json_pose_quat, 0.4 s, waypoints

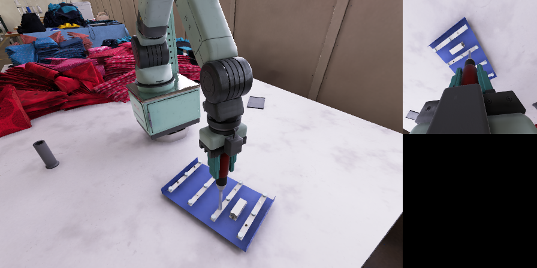R 505 -82 201, 0 0 -100, -5 -100 0, 34. Camera 772 -308 553, -69 44 -58, 56 83 -3
{"arm": {"position": [0.505, -0.082, 0.201], "rotation": [0.001, 1.000, -0.027, 0.002], "gripper": 0.034}}

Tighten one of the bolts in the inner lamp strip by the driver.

{"arm": {"position": [0.505, -0.082, 0.196], "rotation": [0.000, 1.000, -0.027, 0.001], "gripper": 0.025}}
